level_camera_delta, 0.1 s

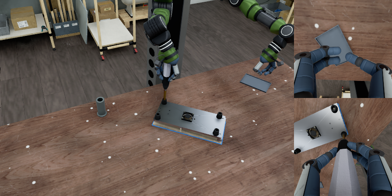R 101 724 921, 0 100 0, -83 0 56, 19, tips 0 -17 145, 12 17 145, -12 19 145. L 618 829 1093, 0 100 0, -93 0 -36, 9, tips 0 14 130, 12 -12 131, -12 -12 131. Base. Camera 1683, 1 68 73, 100 -2 0

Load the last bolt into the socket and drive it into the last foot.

R499504500500500500485t500528485i500476488m500477490 L500500500t500500500i500500500m500500499 B500500500
